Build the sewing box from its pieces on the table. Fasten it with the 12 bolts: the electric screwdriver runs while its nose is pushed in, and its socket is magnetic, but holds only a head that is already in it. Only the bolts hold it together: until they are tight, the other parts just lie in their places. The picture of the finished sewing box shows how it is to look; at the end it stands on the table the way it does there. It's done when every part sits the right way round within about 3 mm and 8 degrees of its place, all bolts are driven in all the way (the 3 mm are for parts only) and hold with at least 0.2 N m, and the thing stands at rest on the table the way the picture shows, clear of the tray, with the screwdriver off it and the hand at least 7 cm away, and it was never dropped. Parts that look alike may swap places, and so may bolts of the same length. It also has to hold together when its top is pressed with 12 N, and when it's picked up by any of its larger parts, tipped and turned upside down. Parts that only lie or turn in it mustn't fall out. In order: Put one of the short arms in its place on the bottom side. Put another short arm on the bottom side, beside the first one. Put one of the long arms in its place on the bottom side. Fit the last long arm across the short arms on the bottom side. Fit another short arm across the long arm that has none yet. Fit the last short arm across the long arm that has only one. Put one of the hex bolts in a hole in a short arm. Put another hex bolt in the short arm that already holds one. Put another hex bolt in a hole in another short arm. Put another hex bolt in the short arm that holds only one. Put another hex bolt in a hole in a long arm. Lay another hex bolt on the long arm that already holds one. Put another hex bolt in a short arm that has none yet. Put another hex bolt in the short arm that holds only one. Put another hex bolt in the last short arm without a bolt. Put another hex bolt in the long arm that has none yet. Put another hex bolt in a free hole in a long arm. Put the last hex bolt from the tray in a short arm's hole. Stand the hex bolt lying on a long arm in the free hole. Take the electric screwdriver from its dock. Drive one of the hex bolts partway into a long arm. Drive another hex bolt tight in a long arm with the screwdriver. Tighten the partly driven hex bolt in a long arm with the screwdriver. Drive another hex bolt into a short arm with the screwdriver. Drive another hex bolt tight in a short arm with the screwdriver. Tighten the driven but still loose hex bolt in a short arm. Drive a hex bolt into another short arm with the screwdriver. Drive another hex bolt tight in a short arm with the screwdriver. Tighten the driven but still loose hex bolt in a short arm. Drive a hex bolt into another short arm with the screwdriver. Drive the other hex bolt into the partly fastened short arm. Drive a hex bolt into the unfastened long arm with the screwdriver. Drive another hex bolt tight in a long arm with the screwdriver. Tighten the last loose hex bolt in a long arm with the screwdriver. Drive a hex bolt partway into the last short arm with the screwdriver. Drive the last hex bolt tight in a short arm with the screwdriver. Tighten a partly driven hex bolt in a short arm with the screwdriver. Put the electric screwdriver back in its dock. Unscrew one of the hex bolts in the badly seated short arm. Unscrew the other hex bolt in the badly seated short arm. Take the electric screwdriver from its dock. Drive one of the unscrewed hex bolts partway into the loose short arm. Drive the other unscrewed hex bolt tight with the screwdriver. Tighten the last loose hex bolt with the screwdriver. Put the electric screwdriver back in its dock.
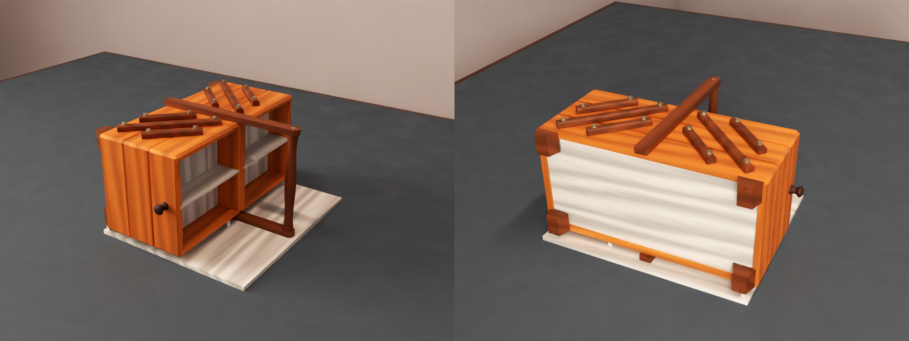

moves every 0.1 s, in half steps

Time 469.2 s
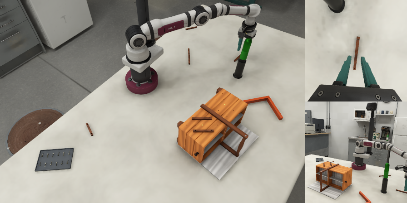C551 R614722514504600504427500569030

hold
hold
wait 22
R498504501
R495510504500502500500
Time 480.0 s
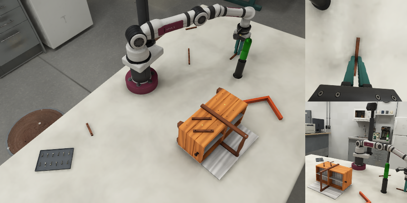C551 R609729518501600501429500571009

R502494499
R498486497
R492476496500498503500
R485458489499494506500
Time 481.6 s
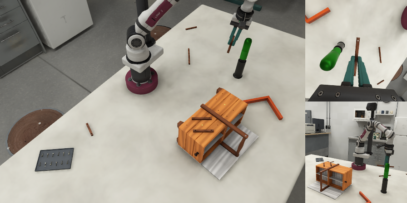C551 R584682480487599506409486538009

R469468402506488501500
R472474399504488499500
R473476398503490498500
R472480397505490496500
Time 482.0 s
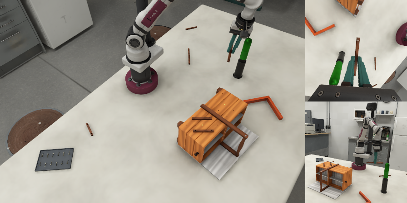C551 R578676458488599510406486531009

R473486394504490495500
R473492391500490493500
R476496392498490494500
R476496392497490492500
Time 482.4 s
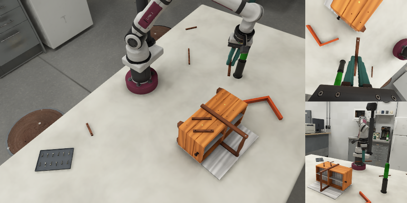C551 R572675435492599512403490523009

R475498387496490491500
R475506390493488490500
R478518395490486493500
R479530402488484494500
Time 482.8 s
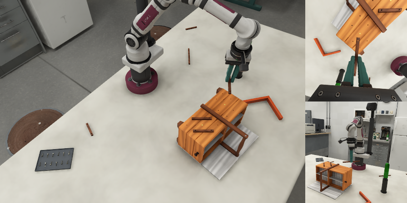C551 R567677413498600507401497515009

R479538409489484495500
R481540422490486497500
R483538443492490499500
R489530464494492499500
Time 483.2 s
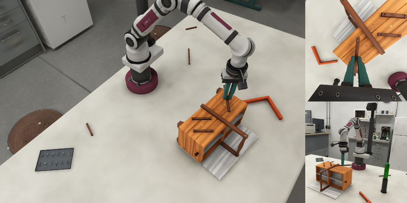C551 R563685399499600502400499506009

R493520480
R497510492497498500500
hold
hold
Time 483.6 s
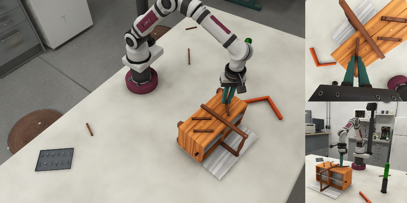C551 R563687397499600501400499504009

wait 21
R500502500
R498506501499500498500
R498512501497500500500
R497512500497500500500
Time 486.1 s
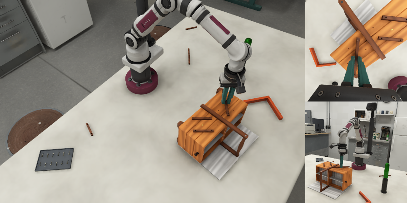C551 R563688397500600500400500504009

R497512500497500500500
R500510500
R500506500
R500502500
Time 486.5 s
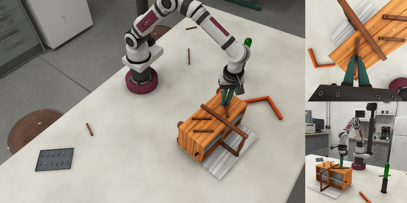C551 R562690397500600499400500504009

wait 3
R500502500500500500515
R500502500500500500507
hold
R500500500
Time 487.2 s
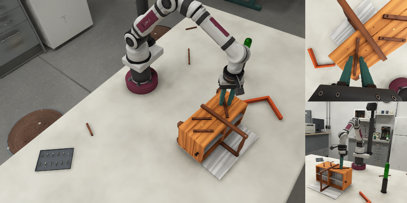C551 R562690397500600499400500504016

hold
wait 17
R500498500
R500496500
R502490499
